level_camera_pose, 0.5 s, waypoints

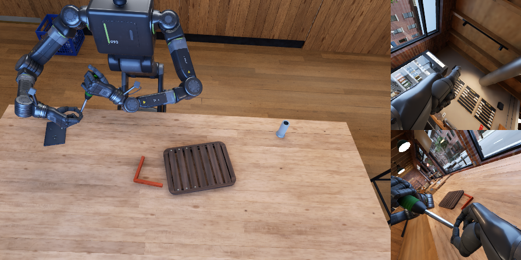R -448 923 780, 75 31 58, 57 12 -81, 0, tips 17 40 106, 19 53 108, 6 45 63, -10 43 56, -22 42 51. L -397 737 857, -64 -33 69, 45 57 69, 0, tips 65 -95 79, 21 -36 70, 5 -32 67, -11 -28 61, -28 -39 73. Base. Camera 1881, 4 79 61, 100 -6 0
R388731445575531558557512419000t500500500i500500500m500500500r500500500l500500500 L401684464436467569545557569000t500500500i500500500m500500500r500500500l500500500 B500500500

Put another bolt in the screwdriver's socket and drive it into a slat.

R388731445581533549550507414000t501504497i501495497m500500501 Lt499499500i501497495m500497493r499498496l500500498 B500500499
